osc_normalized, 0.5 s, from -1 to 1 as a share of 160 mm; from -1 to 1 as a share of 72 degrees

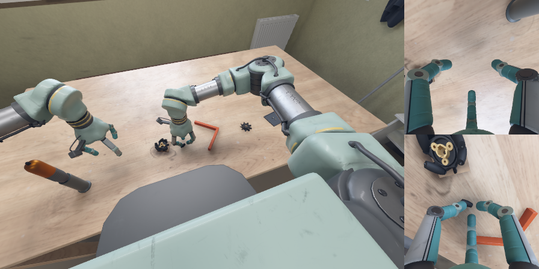R 455 -61 792, 0 -1 -100, 45 -89 1, 22, tips 0 -20 147, 16 9 147, -16 9 147. L 471 221 869, -1 0 -100, -16 99 0, 83, tips 0 50 147, 43 -25 146, -43 -24 146. Base. Camera 95 -23 1347, 54 -19 -82, -33 -94 0

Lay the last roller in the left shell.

[-0.057, 0.100, -0.045, 0.000, 0.000, 0.000, 0.69, 0.000, 0.000, 0.000, 0.000, 0.000, 0.000, 0.000, 0.000, 0.000, 0.000, 0.002, 0.000, 0.000, 0.000, 0.000, -0.18, 0.000, 0.000, 0.000, 0.000, 0.000, 0.000, 0.000, 0.000, 0.000, 0.000, 0.000, 0.000]
